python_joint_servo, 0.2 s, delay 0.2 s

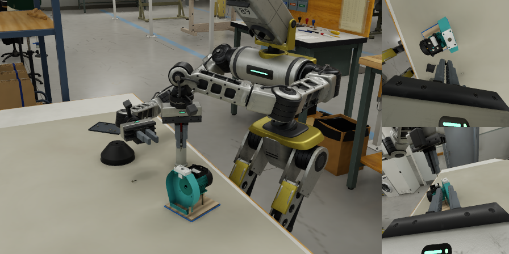R joints 40 34 -37 79 133 -58 99, 533 -76 173, 18 98 0, 98 -18 0, 16. L joints 90 13 -74 68 84 -104 109, 525 56 203, 0 0 -100, 82 -57 0, 6. Torso joints 341. Base. Camera 1278 920 724, -62 -68 -38, -74 67 1
right.servo_j([0.700, 0.591, -0.645, 1.373, 2.313, -1.004, 1.724])
right.gripper.move(0.016)
left.servo_j([1.575, 0.227, -1.297, 1.182, 1.467, -1.824, 1.910])
left.gripper.move(0.006)
torso.move(0.341)
base.move(0.000, 0.000, 0.000)

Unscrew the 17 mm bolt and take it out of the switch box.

right.servo_j([0.700, 0.592, -0.644, 1.374, 2.313, -1.004, 1.725])
left.servo_j([1.619, 0.082, -1.332, 1.014, 1.481, -1.802, 1.426])
left.gripper.move(0.005)
